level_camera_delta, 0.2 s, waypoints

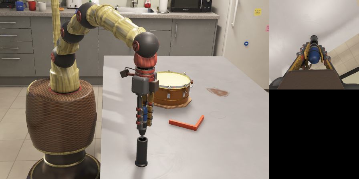R 45 519 944, 0 100 -1, -50 -1 -87, 30. Base. Camera 694, 1 39 92, 100 -3 0

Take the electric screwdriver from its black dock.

R501476497500500499470 B500500500
